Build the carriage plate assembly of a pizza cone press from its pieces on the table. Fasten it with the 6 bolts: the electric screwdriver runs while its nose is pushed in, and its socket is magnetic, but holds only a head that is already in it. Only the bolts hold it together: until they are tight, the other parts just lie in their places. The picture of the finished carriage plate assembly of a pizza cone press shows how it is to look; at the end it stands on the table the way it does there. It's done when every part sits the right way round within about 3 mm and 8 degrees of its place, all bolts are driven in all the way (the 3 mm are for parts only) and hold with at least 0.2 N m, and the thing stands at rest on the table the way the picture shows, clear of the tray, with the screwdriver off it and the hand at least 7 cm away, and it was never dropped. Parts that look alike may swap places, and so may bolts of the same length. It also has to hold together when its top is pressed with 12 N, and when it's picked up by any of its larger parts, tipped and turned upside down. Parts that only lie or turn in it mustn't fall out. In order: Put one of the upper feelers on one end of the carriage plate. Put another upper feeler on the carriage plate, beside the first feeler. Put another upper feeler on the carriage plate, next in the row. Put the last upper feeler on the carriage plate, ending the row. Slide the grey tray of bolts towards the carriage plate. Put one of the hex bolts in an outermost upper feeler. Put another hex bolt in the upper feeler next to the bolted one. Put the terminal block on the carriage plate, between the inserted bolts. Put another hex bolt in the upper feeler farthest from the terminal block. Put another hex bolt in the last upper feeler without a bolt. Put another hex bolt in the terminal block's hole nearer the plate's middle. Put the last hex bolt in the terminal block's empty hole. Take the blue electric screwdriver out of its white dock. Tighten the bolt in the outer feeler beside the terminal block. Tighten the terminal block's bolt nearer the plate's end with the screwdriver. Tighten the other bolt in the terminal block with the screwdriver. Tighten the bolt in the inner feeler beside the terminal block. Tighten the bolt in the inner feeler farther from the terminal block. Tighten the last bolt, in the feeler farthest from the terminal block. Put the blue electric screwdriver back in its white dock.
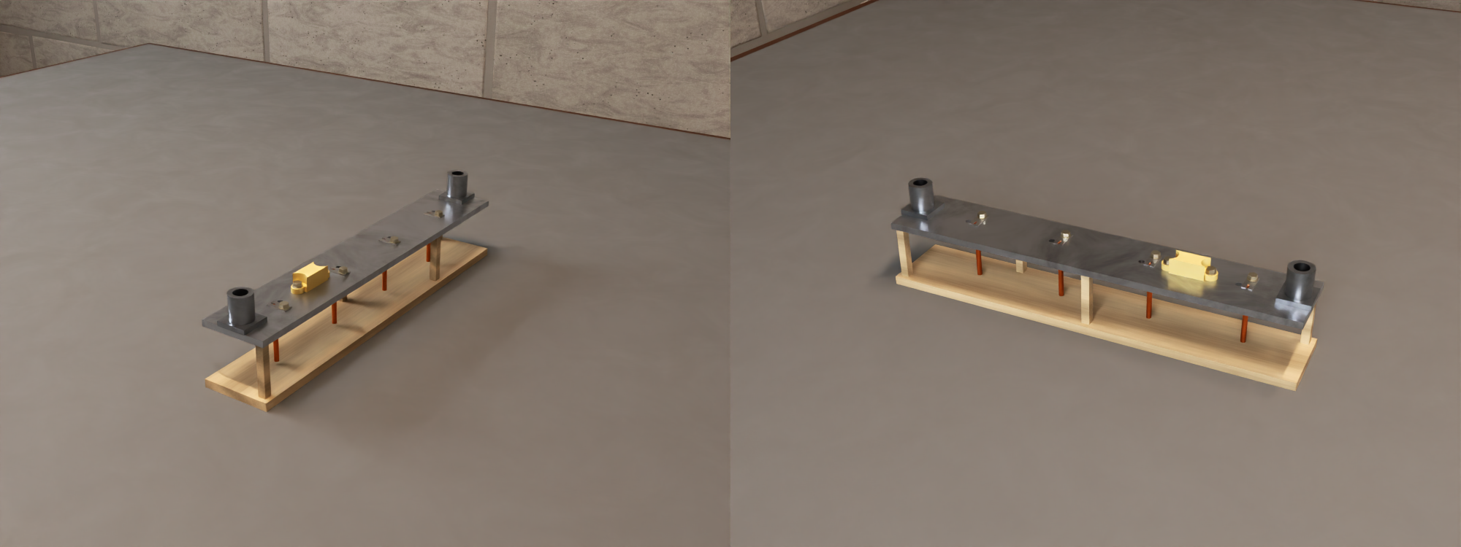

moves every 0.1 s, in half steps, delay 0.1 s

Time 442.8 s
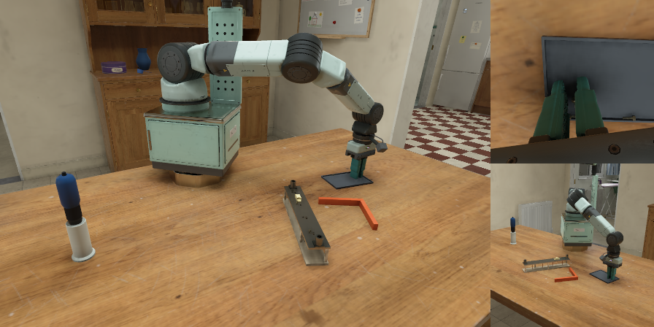C523 R602617495500600500414500448013e539516465

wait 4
R498502499500500500487
hold
hold
hold
R502502501
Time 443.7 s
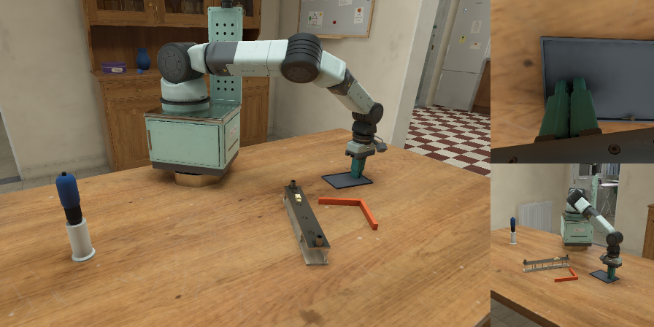C523 R602617495500600500414500448006e539516465

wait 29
R500496500
R500488500
R497476494500502500500
R492464486499502502500
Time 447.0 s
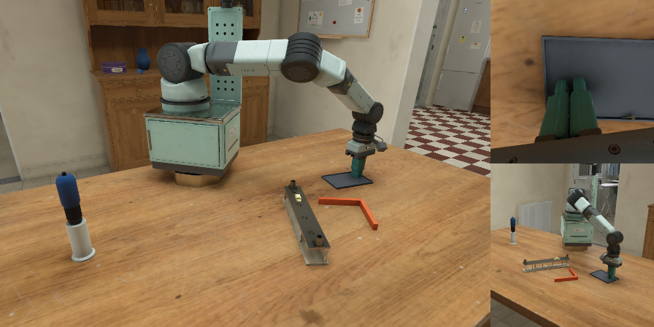C523 R602615495500600500414500448006e538514464

R485456470496506502500
R474458453493512505500
R464464433488518509500
R456468424482524511500
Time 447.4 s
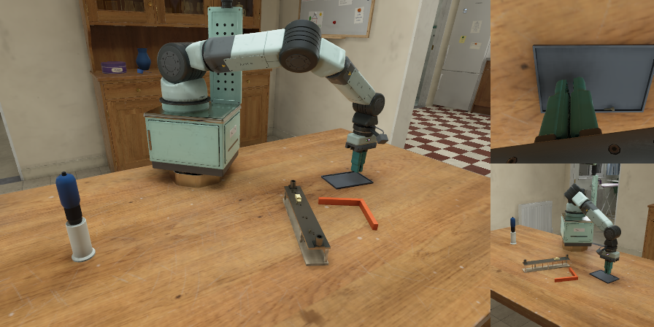C523 R597607488498600496411496454006e535505460

R452470419480528511500
R449472420480528511500
R449476420478530510500e480470482
R446480421476530509500
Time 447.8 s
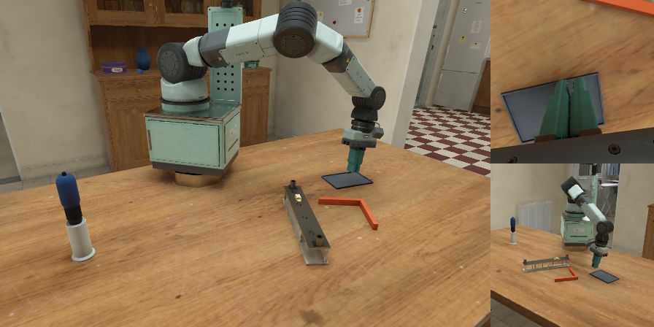C523 R587601470488598483405484474006e530496456

R445482420474532508500
R444482422474532508500
R443482423474532508500
R442484425473532507500
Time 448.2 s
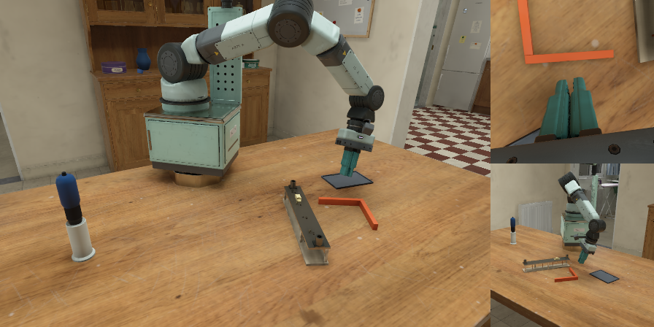C523 R575597454476592470403476501006e527490454

R442488428471532506500
R440490428469534505500
R440492431469532505500
R440492431469532505500
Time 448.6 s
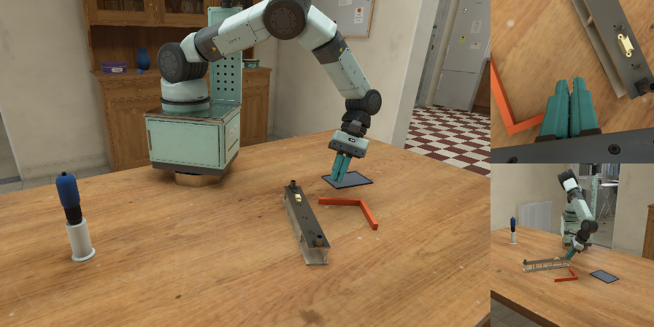C523 R562594438464584459408475530006e526488453

R442494432468532503500e496506491
R440498431467532502500
R444502438468530503500
R445502443468528503500
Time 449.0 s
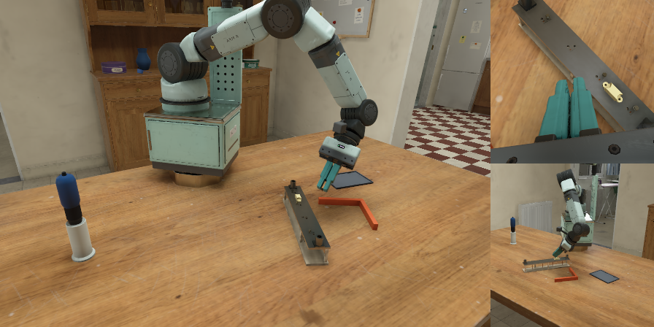C523 R548593422450570450420484558006e525489452

R452504452471524502500
R455508458474522501500
R466514467479518500500
R475520474484512500500
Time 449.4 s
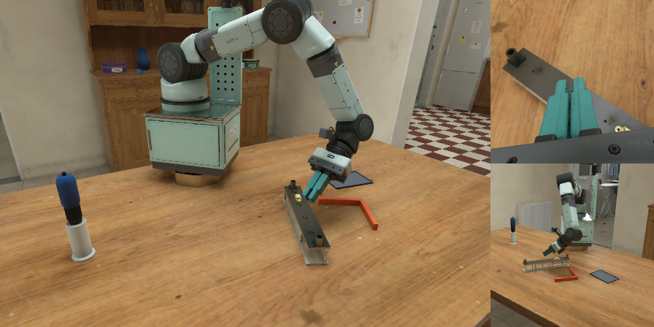C523 R539595414441561446430495571006e526493450

R484522484490508501500
R492518493
R498514499
hold
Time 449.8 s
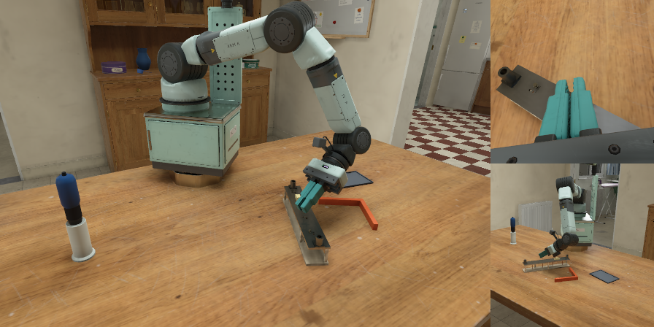C523 R536599411438557446434499575006e527498450

hold
hold
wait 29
R501502498
R501504498
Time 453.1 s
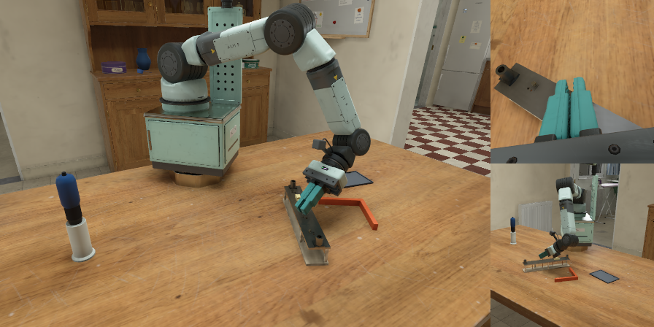C523 R536599411438557446434499575006e528498450

R500504500
R500504500
R500506500
R500506500
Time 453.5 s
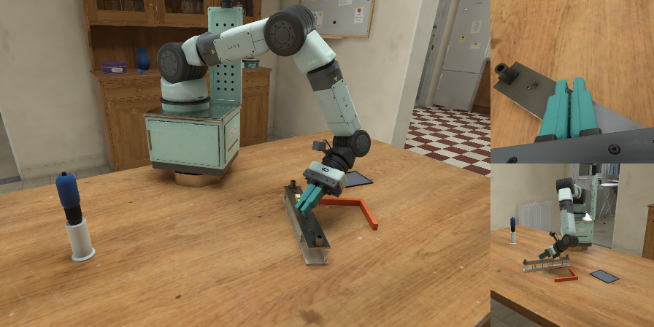C523 R536600411438557446434499575006e528499450

R500504500
R499504497
hold
hold
